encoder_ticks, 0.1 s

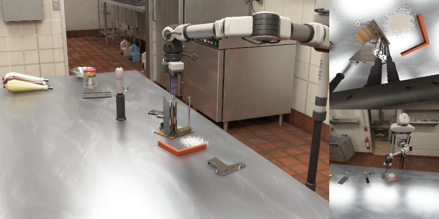R joints -19 102 101 82 76 81 -59, 792 -213 193, 0 0 -100, 3 100 0, 12. Torso joints 674. Base. Camera 1420 1350 648, -34 -89 -30, -93 36 -1
1834,3213,3201,2977,2913,2966,1380,12,674,0,0,2048

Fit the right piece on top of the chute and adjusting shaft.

1820,3237,3206,3006,2889,2962,1332,12,673,0,0,2048
